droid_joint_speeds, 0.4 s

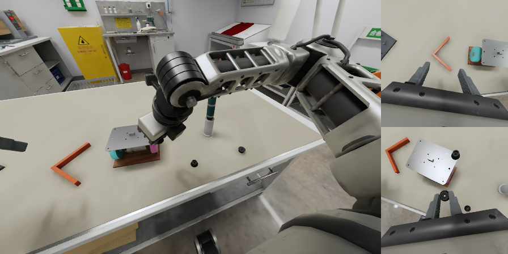R joints 100 34 -88 129 -105 80 68, 383 -35 157, 41 23 -88, 49 -87 0, 21. L joints 112 78 -94 123 -91 78 31, 429 298 200, 46 -12 -88, -26 -97 0, 69. Torso joints 296. Base. Head -21 42. Camera 118 -30 416, 70 -26 -67, -35 -94 0

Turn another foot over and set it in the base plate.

[-0.14, -0.18, -0.10, -0.34, -0.17, -0.12, -0.14, 1.00, 0.00, 0.00, 0.00, 0.00, 0.00, 0.00, 0.00, 0.37, 0.000, 0.000, 0.000, 0.000, 0.00, 0.00]
